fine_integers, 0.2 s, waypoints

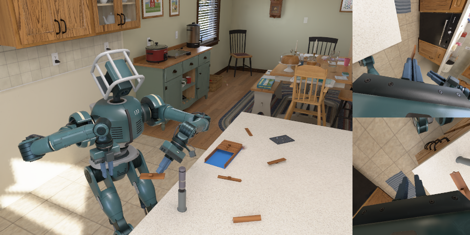R 400 -251 300, 0 0 -100, 0 100 0, 17. L 513 -68 294, 0 -71 -70, 0 -70 71, 2. Base. Camera 1394 -666 985, -73 57 -39, 61 79 0
40047,-25102,29995,55,-31413,-39,1744,51261,-6754,29408,23524,-1,-38,232,0,0,0

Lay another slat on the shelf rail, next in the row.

40011,-24996,30031,63,-31412,1,1744,51179,-6601,29484,23537,-14,-43,0,-851,2333,968
